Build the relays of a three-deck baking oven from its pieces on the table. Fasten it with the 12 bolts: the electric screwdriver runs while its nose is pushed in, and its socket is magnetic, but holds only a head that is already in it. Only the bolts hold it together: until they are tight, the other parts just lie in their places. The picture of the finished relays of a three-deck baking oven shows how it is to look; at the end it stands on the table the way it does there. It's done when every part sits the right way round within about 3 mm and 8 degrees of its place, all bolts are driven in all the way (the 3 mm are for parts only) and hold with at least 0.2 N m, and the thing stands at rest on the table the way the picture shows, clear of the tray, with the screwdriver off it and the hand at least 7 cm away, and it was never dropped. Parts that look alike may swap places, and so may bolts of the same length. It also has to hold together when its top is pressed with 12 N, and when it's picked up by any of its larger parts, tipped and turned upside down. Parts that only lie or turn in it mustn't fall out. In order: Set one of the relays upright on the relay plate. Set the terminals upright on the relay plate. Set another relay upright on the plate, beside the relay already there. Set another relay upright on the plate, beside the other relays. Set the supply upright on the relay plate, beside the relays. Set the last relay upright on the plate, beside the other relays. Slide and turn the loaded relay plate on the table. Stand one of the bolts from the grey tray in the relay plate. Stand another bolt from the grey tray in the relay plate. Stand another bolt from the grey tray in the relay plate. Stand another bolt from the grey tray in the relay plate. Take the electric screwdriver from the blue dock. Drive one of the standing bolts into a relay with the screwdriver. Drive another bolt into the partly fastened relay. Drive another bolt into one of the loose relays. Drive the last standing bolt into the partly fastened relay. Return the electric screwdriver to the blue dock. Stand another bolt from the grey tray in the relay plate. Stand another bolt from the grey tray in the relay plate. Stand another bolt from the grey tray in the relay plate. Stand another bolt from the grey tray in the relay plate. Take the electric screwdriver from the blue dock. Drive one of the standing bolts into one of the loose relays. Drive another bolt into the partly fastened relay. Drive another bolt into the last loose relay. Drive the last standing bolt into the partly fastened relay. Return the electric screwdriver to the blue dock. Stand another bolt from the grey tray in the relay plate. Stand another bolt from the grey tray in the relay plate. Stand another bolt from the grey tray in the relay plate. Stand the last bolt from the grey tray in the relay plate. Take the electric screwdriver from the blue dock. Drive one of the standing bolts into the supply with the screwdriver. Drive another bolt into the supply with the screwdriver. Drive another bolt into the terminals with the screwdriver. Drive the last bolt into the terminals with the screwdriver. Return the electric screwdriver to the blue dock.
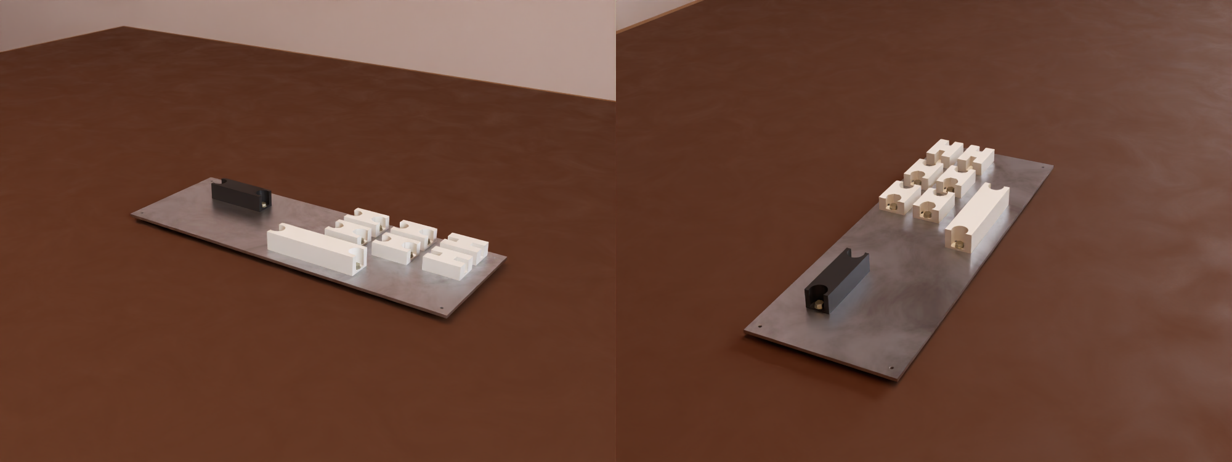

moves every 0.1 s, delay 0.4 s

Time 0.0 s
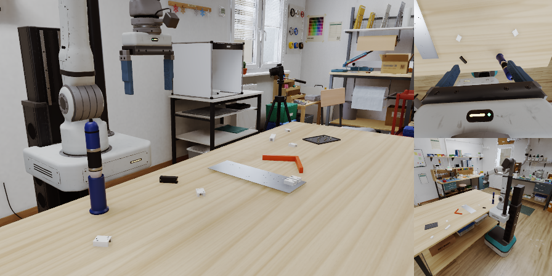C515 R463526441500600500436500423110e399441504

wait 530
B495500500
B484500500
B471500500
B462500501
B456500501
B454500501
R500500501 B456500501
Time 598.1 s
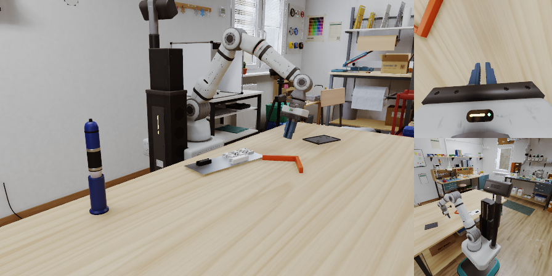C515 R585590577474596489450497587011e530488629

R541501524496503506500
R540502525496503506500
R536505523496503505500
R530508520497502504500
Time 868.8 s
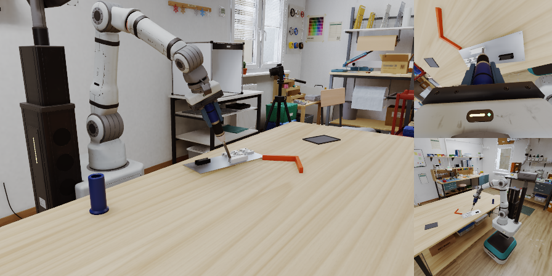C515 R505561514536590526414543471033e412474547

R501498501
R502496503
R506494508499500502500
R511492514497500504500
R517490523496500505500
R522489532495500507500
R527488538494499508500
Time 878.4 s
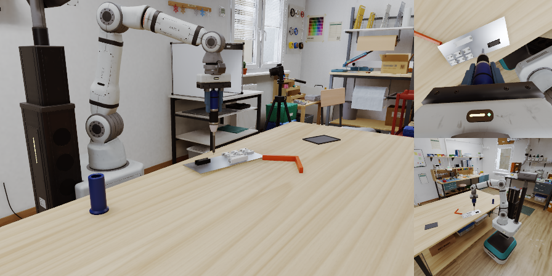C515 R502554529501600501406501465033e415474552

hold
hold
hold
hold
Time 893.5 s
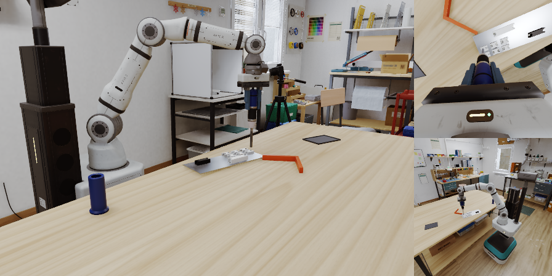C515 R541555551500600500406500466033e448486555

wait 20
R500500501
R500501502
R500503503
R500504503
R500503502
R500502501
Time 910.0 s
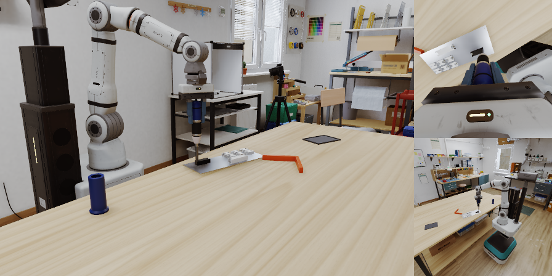C515 R488562519500600499406500466033e407473553

hold
hold
hold
R500503501
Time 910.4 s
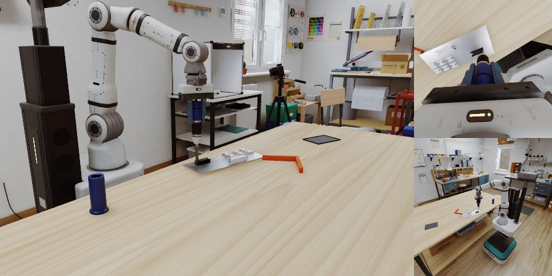C515 R488562519500600500406500466033e407473553

R500504501
hold
R500503500
R500503500501501500500
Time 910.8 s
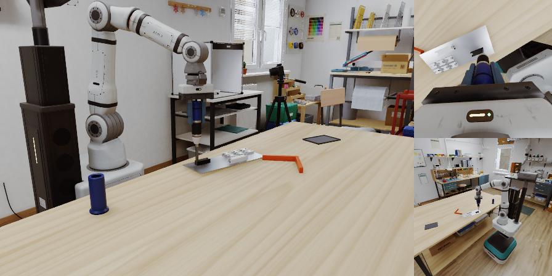C515 R488562519500600500406500466033e407473553

hold
hold
hold
hold
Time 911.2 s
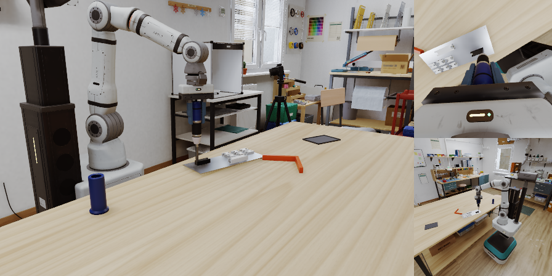C515 R488562519500600499406500465033e407473553

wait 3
R500501501
R500498501
R499498500501500499500
R496500498502500498500
R493501495504500496500
R490502493505500494500
R488503492506500492500
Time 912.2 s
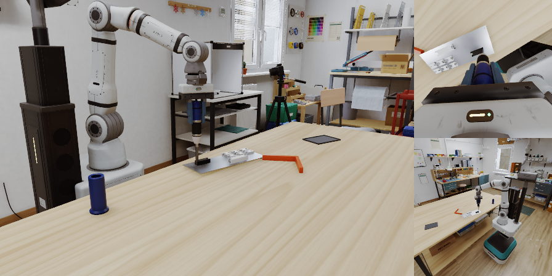C515 R488561519500600499406500465033e407473553

R486503491507500491500
R485503490508500490500
R485503490508500490500
R487504490507500491500
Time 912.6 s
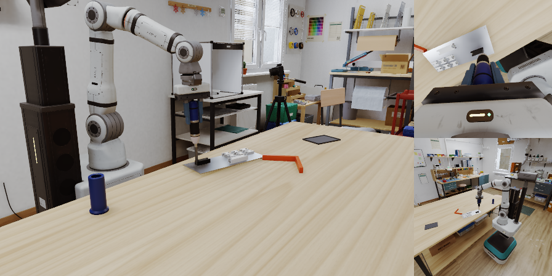C515 R486562517507600505407508465033e403472554

R489505490507500492500
R490505491506500493500
R492505493505500494500
R494502496502500496500
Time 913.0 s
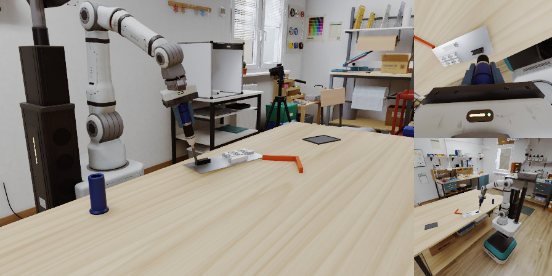C515 R480563513523596516410527467033e398472557

R497498498
R499491500
R499486500
R499488500
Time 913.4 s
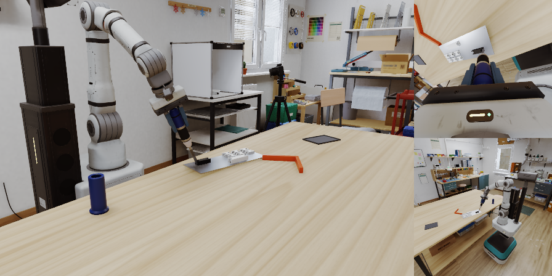C515 R476565510535590526414542471033e398472556

hold
hold
hold
hold
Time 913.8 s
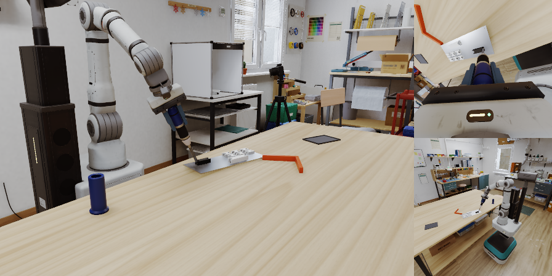C515 R475562509536590525414542471033e397472558

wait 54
R500497500
R500494500
R498490498
R495486495
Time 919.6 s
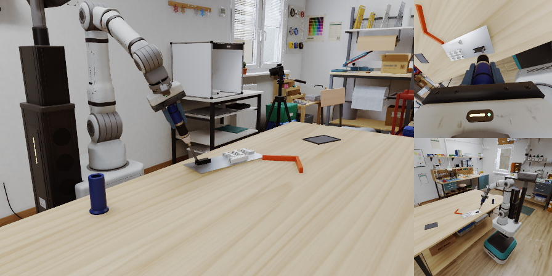C515 R475561509536590525414542471033e397472558

R491483489500500501500
R488480481498500503500
R484480472497500504500
R480482465496501505500
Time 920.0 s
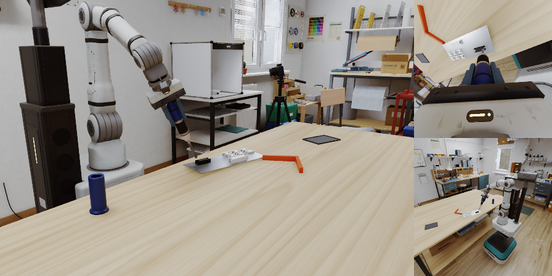C515 R474558509536590526414542471033e396472559

R477484462496501505500
R475485463496500505500
R475485465496500505500
R476485465496500506500
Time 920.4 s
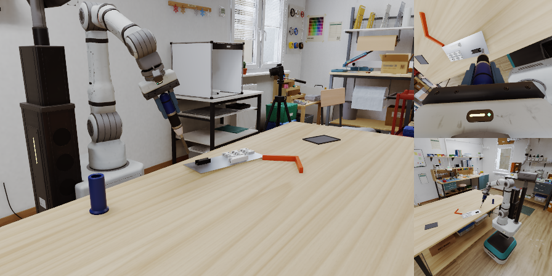C515 R469550500532592523413538470033e396472559

R477485463496500506500
R478486461496500506500
R478487461496500506500
R478487462495500505500
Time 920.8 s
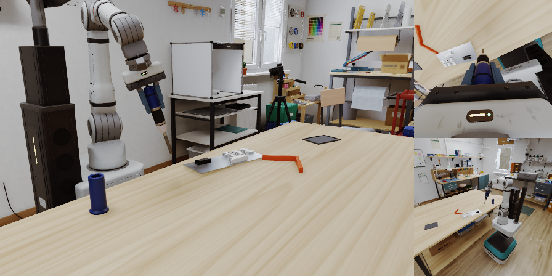C515 R458544484525595517410529468033e399472555

R477487462495500505500
R476487462496500506500
R476488461496500506500
R476488462496500505500
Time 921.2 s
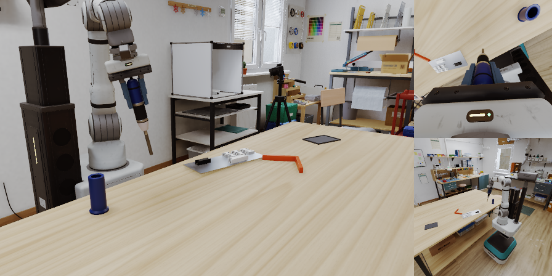C515 R449539469516598512408520467033e402473548

R476489465496500505500
R478493467496500505500
R482501472496500505500
R487514479497500504500
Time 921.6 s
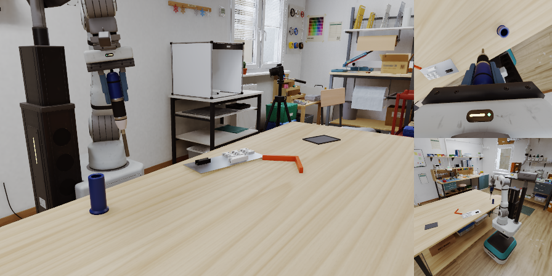C515 R439534453509599506407510466033e404474539

R492526487498500502500
R496536494
R499540498
R500539500
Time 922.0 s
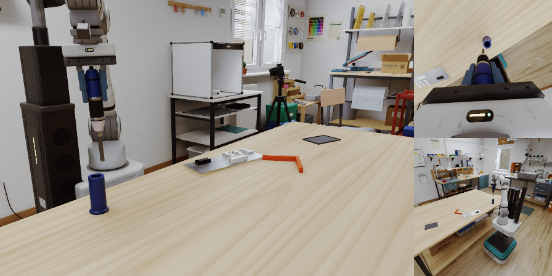C515 R430533440502600501406502465033e405476530

R500532500
R499523500
R500517500
R501514499
